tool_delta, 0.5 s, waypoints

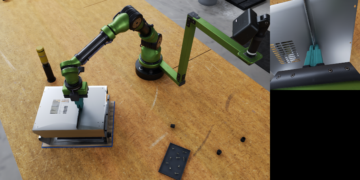R -246 851 660, 1 100 0, 100 -1 2, 2. Camera 997, 0 75 66, 100 1 0

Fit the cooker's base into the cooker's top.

R501500510501500500498
